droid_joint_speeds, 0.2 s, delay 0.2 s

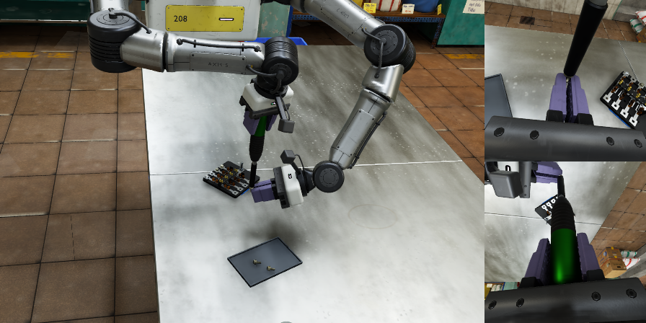R joints 87 4 -89 82 100 -99 59, 472 67 291, -24 -9 -97, 34 -94 1, 31. L joints 85 28 -140 84 -148 -46 33, 482 84 100, -13 -93 -34, -99 14 0, 4. Torso joints 375. Base. Camera 1389 -206 867, -79 21 -58, 20 98 9

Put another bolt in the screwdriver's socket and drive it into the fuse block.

[0.01, -0.01, -0.01, -0.03, -0.01, -0.01, -0.01, 1.00, 0.00, 0.00, 0.00, 0.00, 0.00, 0.00, 0.00, 1.00, 0.000, 0.000, 0.000, 0.00]
